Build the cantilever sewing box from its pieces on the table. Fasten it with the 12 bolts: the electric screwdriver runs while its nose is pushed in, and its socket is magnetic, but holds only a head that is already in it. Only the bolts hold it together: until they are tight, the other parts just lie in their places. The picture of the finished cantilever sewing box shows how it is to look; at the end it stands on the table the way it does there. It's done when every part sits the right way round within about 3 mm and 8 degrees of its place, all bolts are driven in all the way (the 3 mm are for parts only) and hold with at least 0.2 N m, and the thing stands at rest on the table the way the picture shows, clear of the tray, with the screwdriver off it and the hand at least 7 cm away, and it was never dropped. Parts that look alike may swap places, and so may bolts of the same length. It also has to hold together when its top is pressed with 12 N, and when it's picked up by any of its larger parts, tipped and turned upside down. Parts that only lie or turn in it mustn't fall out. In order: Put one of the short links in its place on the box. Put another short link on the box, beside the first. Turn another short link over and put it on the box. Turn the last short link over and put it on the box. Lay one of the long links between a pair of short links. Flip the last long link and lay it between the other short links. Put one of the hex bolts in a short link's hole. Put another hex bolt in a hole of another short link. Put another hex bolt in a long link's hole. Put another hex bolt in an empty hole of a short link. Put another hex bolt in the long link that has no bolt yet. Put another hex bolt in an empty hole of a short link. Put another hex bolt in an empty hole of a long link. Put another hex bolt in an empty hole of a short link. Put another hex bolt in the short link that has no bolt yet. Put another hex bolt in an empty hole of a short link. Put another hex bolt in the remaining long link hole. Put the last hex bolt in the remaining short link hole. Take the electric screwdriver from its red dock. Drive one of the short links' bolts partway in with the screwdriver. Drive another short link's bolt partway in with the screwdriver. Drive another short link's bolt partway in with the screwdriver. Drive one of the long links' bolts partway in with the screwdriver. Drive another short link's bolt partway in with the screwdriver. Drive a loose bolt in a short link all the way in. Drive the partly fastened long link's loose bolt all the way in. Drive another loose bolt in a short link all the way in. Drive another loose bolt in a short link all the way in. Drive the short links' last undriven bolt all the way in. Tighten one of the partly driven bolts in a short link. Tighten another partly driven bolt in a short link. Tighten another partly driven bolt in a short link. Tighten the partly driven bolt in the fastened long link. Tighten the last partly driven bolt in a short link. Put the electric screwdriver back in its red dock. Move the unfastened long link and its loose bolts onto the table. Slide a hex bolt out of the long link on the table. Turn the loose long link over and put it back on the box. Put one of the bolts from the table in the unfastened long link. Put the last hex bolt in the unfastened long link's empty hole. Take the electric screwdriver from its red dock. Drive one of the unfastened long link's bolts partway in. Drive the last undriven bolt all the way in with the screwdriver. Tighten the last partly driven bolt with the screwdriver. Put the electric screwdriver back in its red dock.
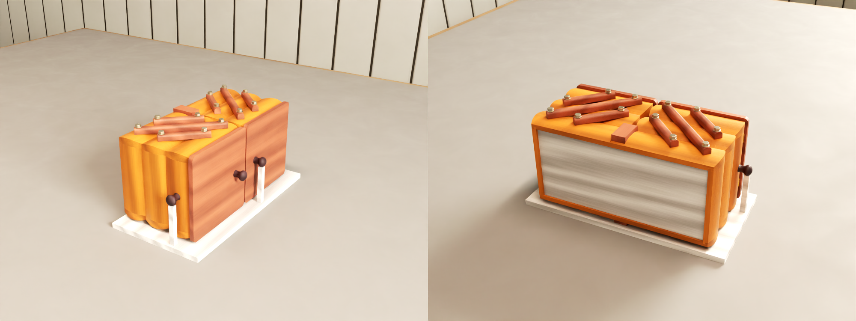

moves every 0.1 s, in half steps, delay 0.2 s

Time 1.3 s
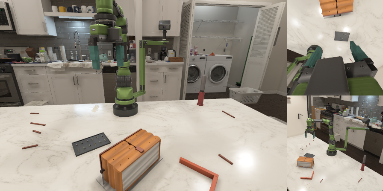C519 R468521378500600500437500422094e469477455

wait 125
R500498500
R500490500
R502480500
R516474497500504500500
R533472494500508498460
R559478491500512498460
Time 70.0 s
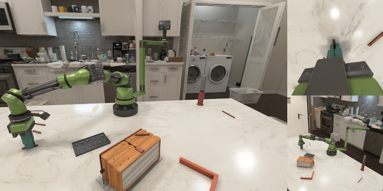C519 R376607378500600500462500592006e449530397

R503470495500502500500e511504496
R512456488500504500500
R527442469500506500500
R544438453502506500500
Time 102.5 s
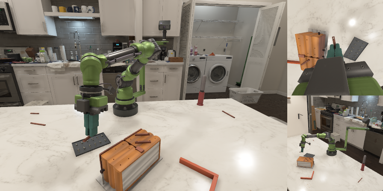C519 R458573350495598483406501533006e508505421

R571514466500456500500
R545518479498468500500
R521518490498480500500
R508518497500488500500e503510493
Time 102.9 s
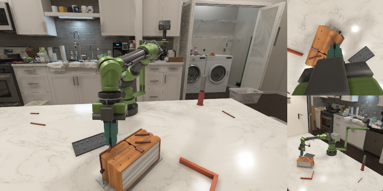C519 R476576342500598482400500499006e510507421

R500516498
R498510498
R498504500
hold
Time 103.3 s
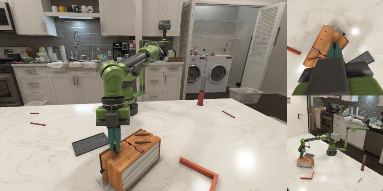C519 R477579341501598482400500493006e510508420

hold
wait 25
R500502500
R500504500
R498506500
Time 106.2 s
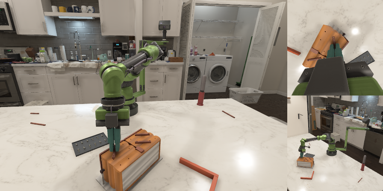C519 R477579341501598482400500494006e510509420

hold
R500504500
hold
hold
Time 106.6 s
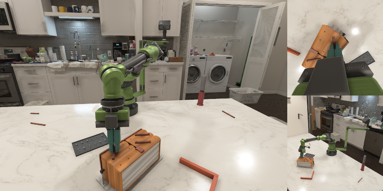C519 R477580341501598482400500494006e510509420

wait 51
R500500500500500500514
R500500500500500500506
hold
hold
hold
hold
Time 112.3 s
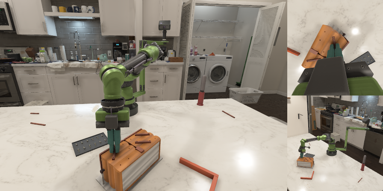C519 R477580341501598482400500494009e510509420

R500496500
R500486500
R496474503500502500516
R488462512500504500500
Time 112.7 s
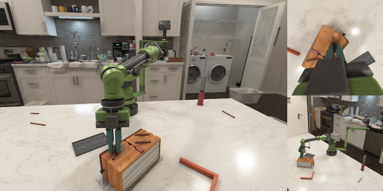C519 R477580341501598482400500494012e510508420

R475458529500506500500
R455464551500510500500
R439472568500514500500e492464536
R431482576502514500500
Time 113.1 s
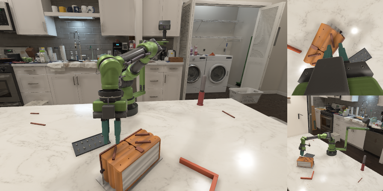C519 R473572346500598482400500497028e508502425

R431490578502512500500
R436492573502512500500e487472531
R447494563502512500500
R461498544500510500500
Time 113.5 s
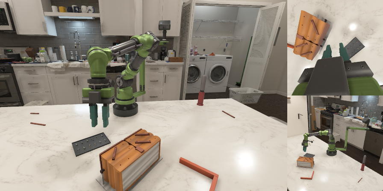C519 R458568362499598482400500507028e505495433

R476500527500506502500
R490500512
R496500503502502500500
hold
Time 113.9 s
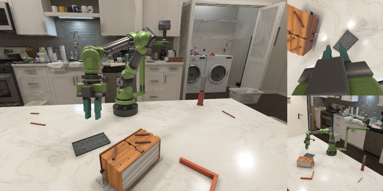C519 R451567371498598482401500513028e504492436

R500500500500500500500
hold
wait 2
R496498501
R488490502498504500500
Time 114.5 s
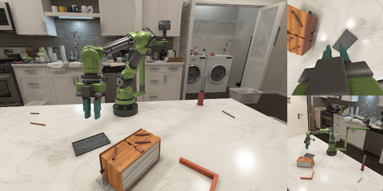C519 R450567371498599483401500514028e504492436

R479478506498508500500e488488510
R467468510496512503500e479480518
R452458515494518503500e470474524
R439450522494522503500e461468530
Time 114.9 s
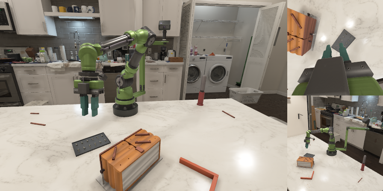C519 R447564372496598482402500518028e503491436

R424446530494526503500e452466535
R412444541492530503500e445466541
R397446550491534504500e435466547
R387452562492538501500e428468550
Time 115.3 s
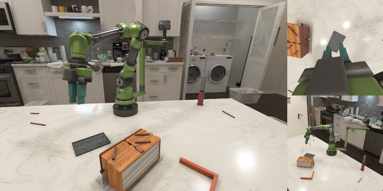C519 R430551379490597478408499538028e491482445

R379462573492542501500e420474553
R373474585494546501500e417480558
R371488595494546499500e413486559
R371504603495546497500
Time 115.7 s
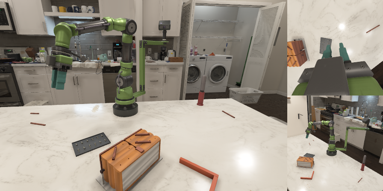C519 R407543392482596476421501561028e478478454

R378522608497546496500
R385536613500548498500e417512556
R395550611501546496500
R406562607503542495500
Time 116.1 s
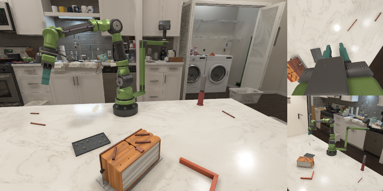C519 R376547418477595482452505587028e454477471

R419568602503538495500
R434572596505534495500e438530540
R449570585506528497500
R459566573506524497500e455530531
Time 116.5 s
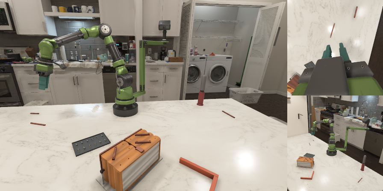C519 R358562441477597491479504598028e437483481

R471558560506520497500
R479548549506516497500
R486534533504510499500e479518516
R491520520502506500500
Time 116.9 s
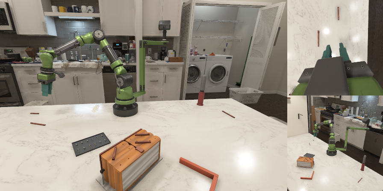C519 R351575455479598498495501600028e429489486

R498508509
hold
hold
hold
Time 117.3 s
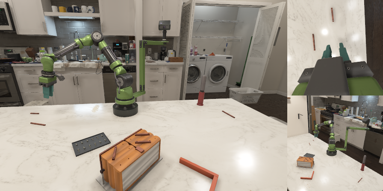C519 R350577457479598500498500600028e427491488

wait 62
R500496500
R500486500
R494478501500500498500e499502508
R482474501501500494500
R464482503500502490500e459534508
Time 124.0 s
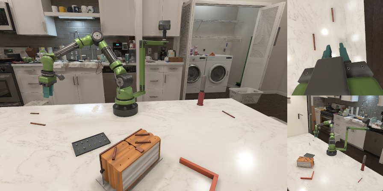C519 R350575457479598500498500600028e427491488

R441500501500502480500e420568509
R427524503501502473500e397596493
R427546501500506478500e403604479
R433562498499508486500e420606476
